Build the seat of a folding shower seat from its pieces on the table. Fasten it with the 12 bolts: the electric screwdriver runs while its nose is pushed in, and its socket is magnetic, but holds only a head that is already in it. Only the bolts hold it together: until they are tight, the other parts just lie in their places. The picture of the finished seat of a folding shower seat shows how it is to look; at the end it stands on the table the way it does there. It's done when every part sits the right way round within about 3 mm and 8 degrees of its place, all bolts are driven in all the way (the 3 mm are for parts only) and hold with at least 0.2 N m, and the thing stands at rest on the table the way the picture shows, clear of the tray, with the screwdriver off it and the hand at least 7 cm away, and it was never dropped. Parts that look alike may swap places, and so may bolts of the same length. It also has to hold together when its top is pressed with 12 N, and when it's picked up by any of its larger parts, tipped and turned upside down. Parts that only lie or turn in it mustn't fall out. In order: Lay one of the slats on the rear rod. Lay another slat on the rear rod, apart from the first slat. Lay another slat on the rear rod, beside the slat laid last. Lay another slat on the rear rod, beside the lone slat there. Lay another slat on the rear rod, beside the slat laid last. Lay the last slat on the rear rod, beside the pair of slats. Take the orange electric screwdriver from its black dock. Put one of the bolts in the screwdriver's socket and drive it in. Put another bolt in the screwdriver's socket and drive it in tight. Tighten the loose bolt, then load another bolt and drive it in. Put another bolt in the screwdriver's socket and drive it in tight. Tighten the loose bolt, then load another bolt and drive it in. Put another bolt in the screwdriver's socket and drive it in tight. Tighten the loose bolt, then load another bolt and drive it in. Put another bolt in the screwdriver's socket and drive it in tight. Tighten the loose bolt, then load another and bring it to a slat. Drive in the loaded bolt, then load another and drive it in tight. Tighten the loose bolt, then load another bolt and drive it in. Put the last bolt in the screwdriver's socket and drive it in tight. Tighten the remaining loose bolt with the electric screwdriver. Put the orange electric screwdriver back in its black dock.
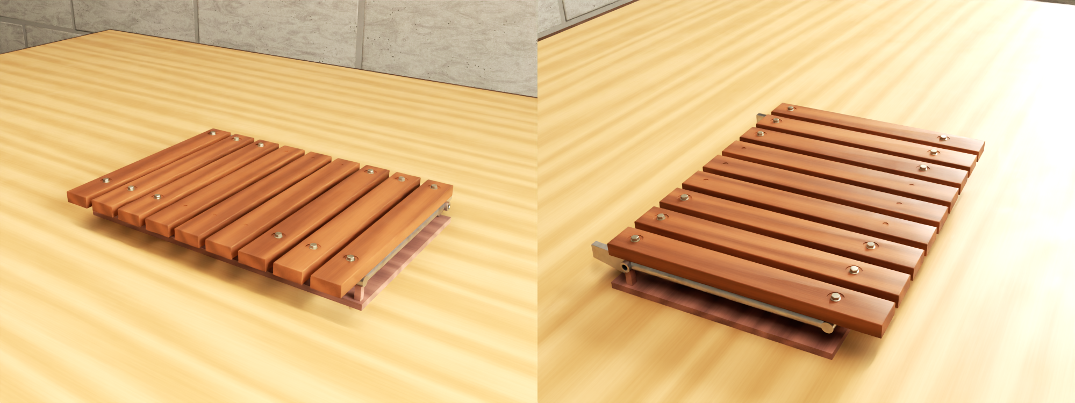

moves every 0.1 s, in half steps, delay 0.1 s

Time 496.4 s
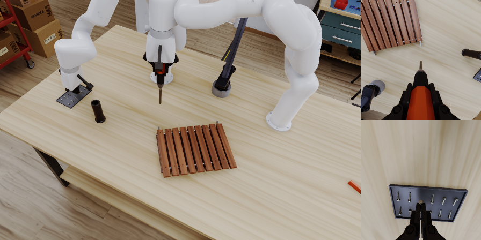C551 R389710464488599511457505410001e472585486 L493647431500600501400500503031e599593433

R568482503488502474500 L490504500
R591490503483502467500 L496512501
R612498506480502460500 L500510500
R613496502478502460500 L500504500
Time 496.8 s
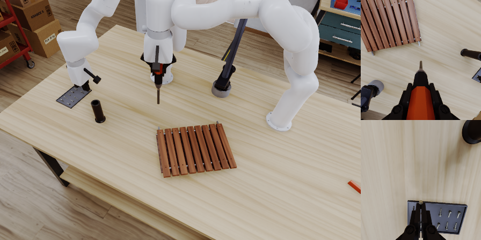C551 R407708465510599501457505410001e478582496 L491649431500600501400500503031e598594433

R614496498477502458500
R610496496477500458500
R605496489479500458500
R605494481479502458500
